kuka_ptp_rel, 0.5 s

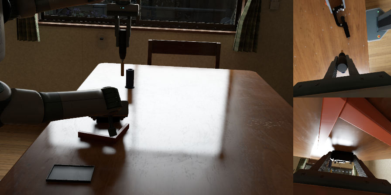R joints 60 45 -77 94 124 -54 105, 573 -82 21, -13 84 -53, -99 -15 0, 88. L joints 101 40 -85 103 -79 100 -27, 590 211 241, 1 1 -100, -100 2 -1, 31. Torso joints 615. Base. Camera 748 -1251 490, -3 95 -31, 100 5 4

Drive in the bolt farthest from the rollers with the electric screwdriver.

R: PTP_REL {A1 -0.06, A2 -0.02, A3 -0.01, A4 -0.05, A5 -0.01, A6 0.02, A7 -0.07}
R: GRIP(47.9)
L: PTP_REL {A1 -1.40, A2 -12.34, A3 -1.39, A4 -0.87, A5 -1.08, A6 -3.54, A7 11.00}
L: GRIP(21.4)
SET_torso({t1 0.8})
